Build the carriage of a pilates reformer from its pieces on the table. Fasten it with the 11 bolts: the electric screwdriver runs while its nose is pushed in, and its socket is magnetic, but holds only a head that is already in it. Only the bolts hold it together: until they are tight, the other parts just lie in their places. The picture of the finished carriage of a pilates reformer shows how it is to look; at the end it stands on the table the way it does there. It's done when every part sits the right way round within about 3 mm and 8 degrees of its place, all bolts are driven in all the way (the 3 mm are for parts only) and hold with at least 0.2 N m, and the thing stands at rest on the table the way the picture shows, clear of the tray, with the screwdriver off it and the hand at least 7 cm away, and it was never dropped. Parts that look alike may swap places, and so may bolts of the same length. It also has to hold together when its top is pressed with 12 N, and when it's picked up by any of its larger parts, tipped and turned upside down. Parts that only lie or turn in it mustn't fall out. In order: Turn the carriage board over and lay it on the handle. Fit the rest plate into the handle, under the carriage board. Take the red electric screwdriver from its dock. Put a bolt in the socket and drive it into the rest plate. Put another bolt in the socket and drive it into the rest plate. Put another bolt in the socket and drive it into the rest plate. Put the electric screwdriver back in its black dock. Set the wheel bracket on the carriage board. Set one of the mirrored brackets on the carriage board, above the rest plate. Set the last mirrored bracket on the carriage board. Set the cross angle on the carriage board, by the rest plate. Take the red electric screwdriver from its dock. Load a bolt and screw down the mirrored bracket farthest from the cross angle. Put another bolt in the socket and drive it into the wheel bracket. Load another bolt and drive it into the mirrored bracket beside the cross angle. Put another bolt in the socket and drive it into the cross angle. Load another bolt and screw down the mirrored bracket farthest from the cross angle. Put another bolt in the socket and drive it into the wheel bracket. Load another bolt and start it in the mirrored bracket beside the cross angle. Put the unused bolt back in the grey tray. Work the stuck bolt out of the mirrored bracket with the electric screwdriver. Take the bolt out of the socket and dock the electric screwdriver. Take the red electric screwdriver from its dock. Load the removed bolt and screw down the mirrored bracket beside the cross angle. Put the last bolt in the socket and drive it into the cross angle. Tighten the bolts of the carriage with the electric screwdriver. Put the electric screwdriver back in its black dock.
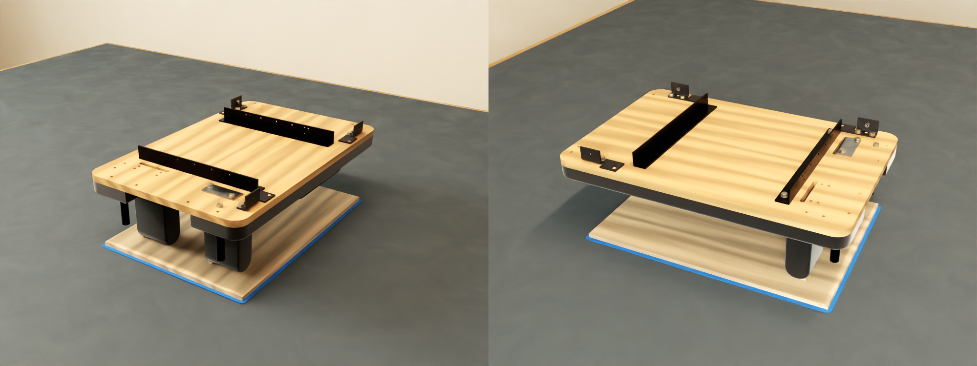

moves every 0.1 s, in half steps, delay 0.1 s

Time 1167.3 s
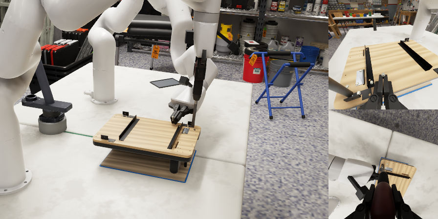C524 R530581506497600497500497400034e438525458 L514624511454540421414499551002e490533621

hold
hold
hold
hold
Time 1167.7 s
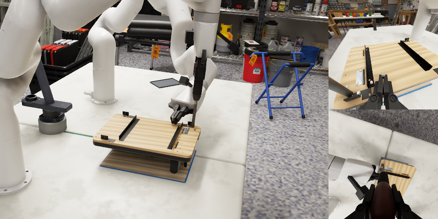C524 R530581506497600497501497400034e438525458 L514624511454540421414499551002e490533621

hold
hold
hold
R502490501
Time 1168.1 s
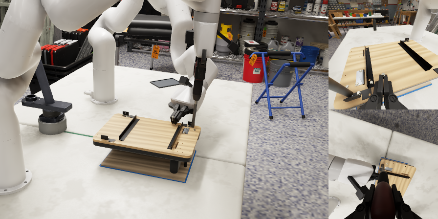C524 R530581506497600496501496400034e438525458 L514624511454540421414499551002e489533621

hold
hold
hold
hold
